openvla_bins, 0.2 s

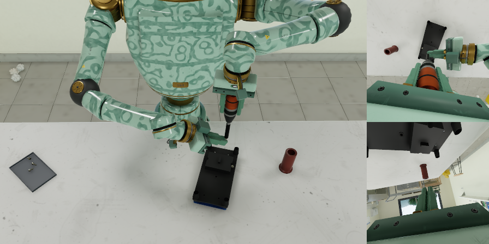R 123 59 1102, 85 22 47, -19 -71 68, 3. L 136 -37 1003, -1 69 73, -98 -14 12, 37. Base. Camera 1772, 1 -69 -72

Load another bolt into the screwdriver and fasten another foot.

128 128 128 128 128 128 0 129 127 128 128 91 89 0 128 128 128
